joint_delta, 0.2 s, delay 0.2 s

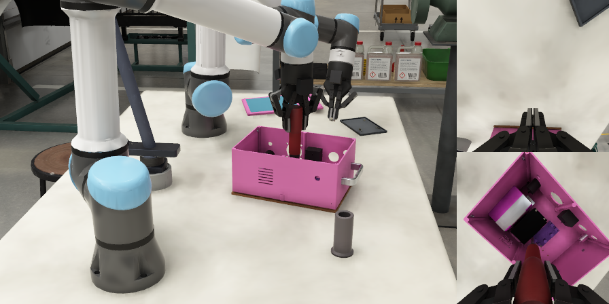R joints 35 2 110 112 90 95, 375 -33 200, 0 0 -100, 87 50 0, 37. L joints -20 3 126 112 68 54, 475 335 102, -11 -43 -89, 97 -22 -1, 2. Camera 427 -1422 690, -14 91 -38, 99 15 -2

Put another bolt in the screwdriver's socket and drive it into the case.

R500502504507499500491 L516502511397361450498
